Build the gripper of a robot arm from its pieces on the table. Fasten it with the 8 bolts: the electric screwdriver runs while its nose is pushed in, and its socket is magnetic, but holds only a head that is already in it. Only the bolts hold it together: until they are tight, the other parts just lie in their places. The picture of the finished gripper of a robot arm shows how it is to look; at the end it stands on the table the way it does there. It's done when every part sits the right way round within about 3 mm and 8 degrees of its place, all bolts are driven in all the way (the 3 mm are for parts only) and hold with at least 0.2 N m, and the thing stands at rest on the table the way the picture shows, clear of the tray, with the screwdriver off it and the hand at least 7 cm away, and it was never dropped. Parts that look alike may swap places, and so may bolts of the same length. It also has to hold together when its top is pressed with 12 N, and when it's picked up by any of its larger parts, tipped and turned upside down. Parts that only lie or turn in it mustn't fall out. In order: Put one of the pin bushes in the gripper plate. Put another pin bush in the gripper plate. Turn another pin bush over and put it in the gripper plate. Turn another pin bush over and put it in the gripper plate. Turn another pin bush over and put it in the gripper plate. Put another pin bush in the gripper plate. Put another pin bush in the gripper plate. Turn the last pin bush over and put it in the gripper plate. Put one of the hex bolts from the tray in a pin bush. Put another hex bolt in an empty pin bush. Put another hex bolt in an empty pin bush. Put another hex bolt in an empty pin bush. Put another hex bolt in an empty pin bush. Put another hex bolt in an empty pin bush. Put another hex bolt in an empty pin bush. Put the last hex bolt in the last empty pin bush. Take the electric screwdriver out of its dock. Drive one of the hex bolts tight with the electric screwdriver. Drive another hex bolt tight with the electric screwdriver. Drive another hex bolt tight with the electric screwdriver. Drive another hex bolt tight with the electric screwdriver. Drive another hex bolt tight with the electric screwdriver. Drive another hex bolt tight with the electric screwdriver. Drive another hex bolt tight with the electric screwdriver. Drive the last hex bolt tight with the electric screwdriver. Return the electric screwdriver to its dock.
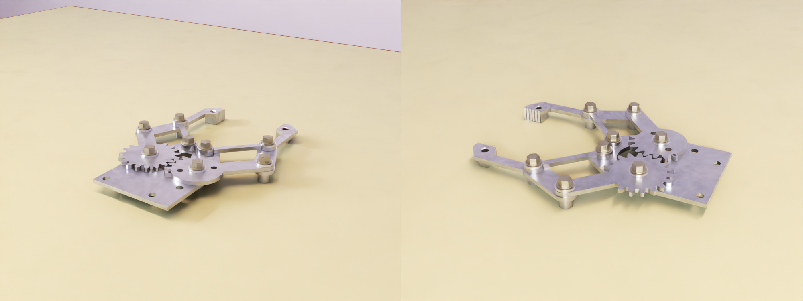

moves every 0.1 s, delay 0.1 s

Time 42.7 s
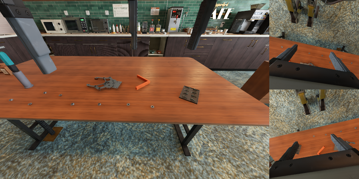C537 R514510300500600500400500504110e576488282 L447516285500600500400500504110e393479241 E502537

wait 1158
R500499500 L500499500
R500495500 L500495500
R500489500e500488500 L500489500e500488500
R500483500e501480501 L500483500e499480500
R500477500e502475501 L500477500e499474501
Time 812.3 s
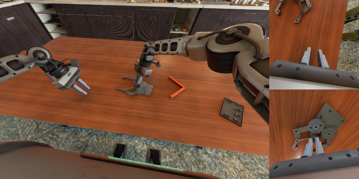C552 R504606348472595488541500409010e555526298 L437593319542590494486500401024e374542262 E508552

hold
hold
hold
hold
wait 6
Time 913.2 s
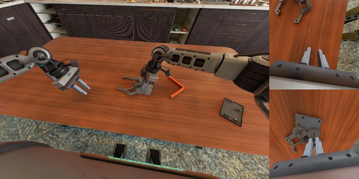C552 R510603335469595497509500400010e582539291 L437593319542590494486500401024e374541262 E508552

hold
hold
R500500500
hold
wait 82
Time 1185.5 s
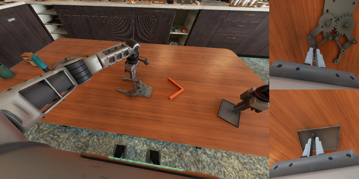C552 R640616303500600500442500419012e627534237 L496610362498600501453500412010e447552310 E508552

R500507499e500498503
R500505500
R500502501 L500500500
hold
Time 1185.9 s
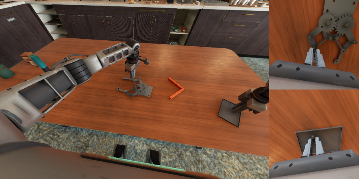C552 R641618303500600500442500419012e627533238 L496609362499600501453500412010e447552310 E508552

R500501500
hold
R500501500500500500488
hold
hold
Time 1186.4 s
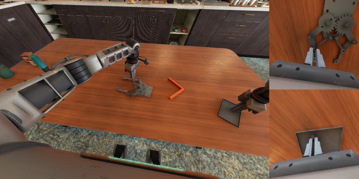C552 R641618303500600500442500419005e627534238 L496610362499600501453500412010e447552310 E508552

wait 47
R500498500 L500501500
R500488499 L500503500
R499476500500499500500 L500505500
R495464501500494500500 L501505500
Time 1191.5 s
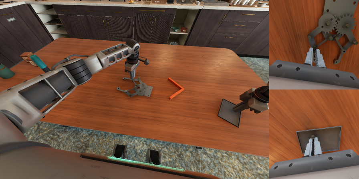C552 R640611302500600500443500418005e627532236 L496611362498600501453500412010e447552310 E508552

R489459503500488498500 L501505500
R483467504500481497500
R478479505500475496500 L500501500500500499514
R476488506500473495500 L500500500500500500507
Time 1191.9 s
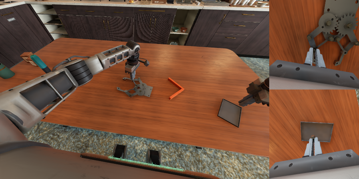C552 R632598304505600501472503404005e628529233 L496612362499600501453500412024e447553310 E508552

R476491507500473495500 L500498500
R475492507499472496500 L500488501
R475492506499472496500 L502478499500500499505
R475491506500473496500 L509471492498498494500
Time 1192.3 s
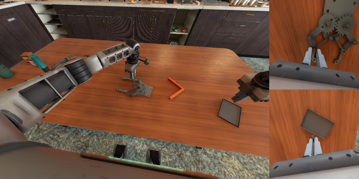C552 R623595307511599503508503400005e628529234 L496607362499600501453500412022e446551310 E508552

R475491507501473496500 L518469483496496489500
R475492507501473496500 L530476472495493483500
R474493507501473496500 L539485463493490478500
R474494508502472496500e499496505 L541490460492489476500e487529488
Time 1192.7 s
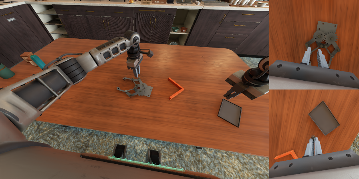C552 R610591310514598511553502415005e627528237 L510596349528596494465504406022e440554309 E508552

R474495508503472497500 L541490460492490476500
R474496507503473498500 L540489460492490476500
R474496506504473498500 L536488462492491477500
R473496507504473498500 L529490470493493482500
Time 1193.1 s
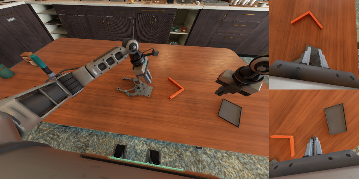C552 R599589314511597522583503444005e627527238 L527591332559580490480502402022e435566302 E508552

R472497507504473498500 L522492478495495487500
R472498508505472499500 L515495486497497491500
R473499507505472499500 L510498491498498494500
R472499507504473499500 L507498494499498496500
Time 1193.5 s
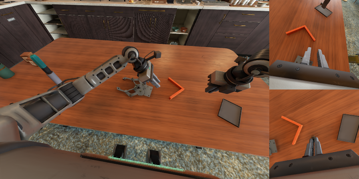C552 R587588317502595532599503483005e627528240 L533589326569572490485500401022e435572299 E508552

R471500506504473499500 L505499496
R471501506505473500500e498498507 L502500499500500499500
R471502506505473501500 Le501503498
R471503505504472501500
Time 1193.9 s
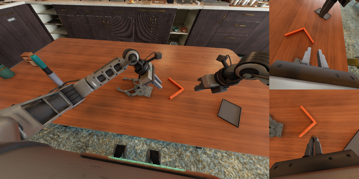C552 R575589319490593536598503519005e626528244 L534589326570571490485500401022e436573298 E508552

R471504505504472502500e497501511
R471504506504473502500
R471505505504473503500
R471506504503472503500
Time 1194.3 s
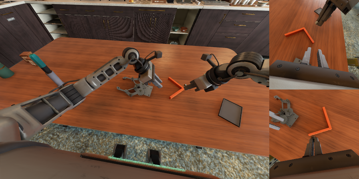C552 R562590321472590534582503558005e624528249 L534588326570571490485500401022e436573298 E508552

R472507504503472503500
R472507504503472504500
R472506503504473504500
R473505503504473504500
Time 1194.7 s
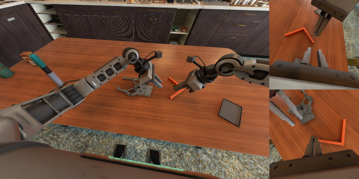C552 R550593323456587523551503586005e621531257 L534588326570571490485500401022e436573298 E508552

R475505502503475503500
R481504501502480502500
R487503501502486502500
R492502501502491501500
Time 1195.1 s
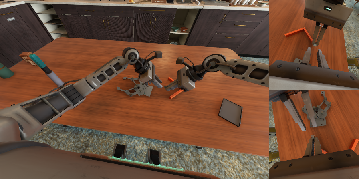C552 R541595324447584510521501598005e616535264 L534588326570571490485500401022e436573298 E508552

R495502500501494501500
R496501500500495501500
R497500500500497500500
R499500500
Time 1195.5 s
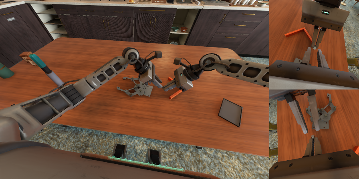C552 R539595324446584507515501599005e615536265 L534588326570571490485500401022e436573298 E508552

hold
hold
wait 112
L502502499500500500497
L505506497499500500507
